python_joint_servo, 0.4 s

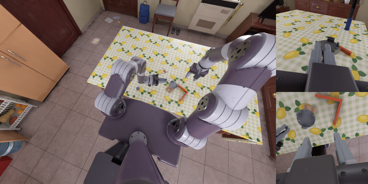R joints 5 26 12 102 0 40 0, 461 -224 292, 1 0 -100, -8 -100 0, 50. L joints -9 65 50 60 -61 -83 -1, 466 -74 144, 34 -94 -7, -94 -34 -9, 9. Torso joints 794. Base. Camera -3 19 884, 35 13 -93, 35 -94 0
right.servo_j([0.086, 0.461, 0.211, 1.772, -0.004, 0.691, 0.002])
right.gripper.move(0.050)
left.servo_j([-0.164, 1.132, 0.867, 1.051, -1.067, -1.453, -0.013])
left.gripper.move(0.009)
torso.move(0.794)
base.move(0.000, 0.000, 0.000)

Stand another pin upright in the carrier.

right.servo_j([0.086, 0.460, 0.211, 1.773, -0.002, 0.692, 0.000])
left.servo_j([-0.242, 1.341, 0.706, 0.860, -1.129, -1.481, 0.203])
left.gripper.move(0.000)
